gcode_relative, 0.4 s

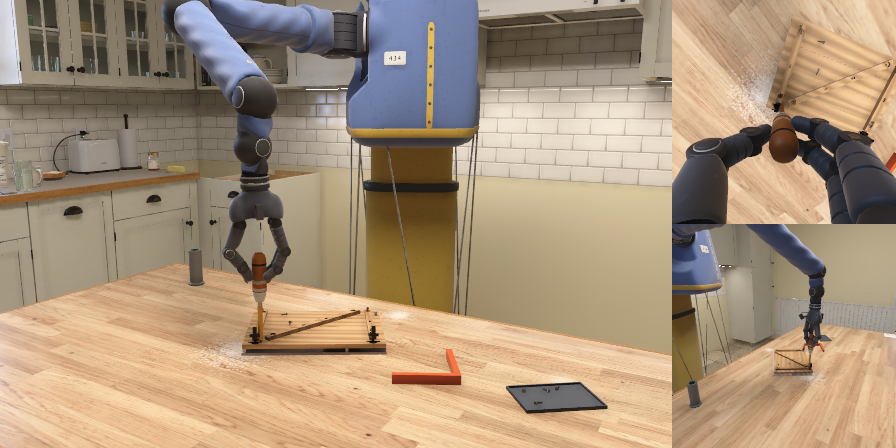R 825 -307 183, -3 2 -100, -39 92 3, 18, tips 0 -25 175, 15 18 176, -15 14 176. Base. Camera 2032 17 523, -97 -13 -19, -13 99 0

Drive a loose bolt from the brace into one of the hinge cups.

G91 G1 X0.6 Y0.3 Z-0.6 A0.0 B0.0 C0.0 S3.2
